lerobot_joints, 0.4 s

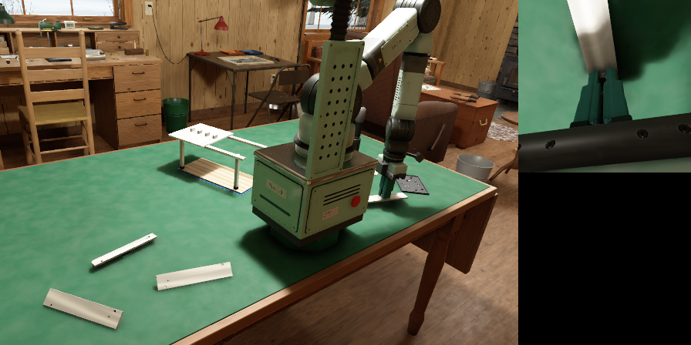R joints 87 50 -7 135 -48 -7 -115, -18 -343 800, 0 0 -100, -95 32 0, 7. Camera -661 738 1392, 69 -58 -42, -61 -79 8
{"j1.pos": 87.3, "j2.pos": 49.9, "j3.pos": -6.5, "j4.pos": 134.9, "j5.pos": -47.7, "j6.pos": -6.9, "j7.pos": -114.8, "grip.pos": 7}

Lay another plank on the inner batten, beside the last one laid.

{"j1.pos": 79.9, "j2.pos": 40.6, "j3.pos": 0.1, "j4.pos": 139.0, "j5.pos": -36.1, "j6.pos": 0.0, "j7.pos": -100.7, "grip.pos": 0}
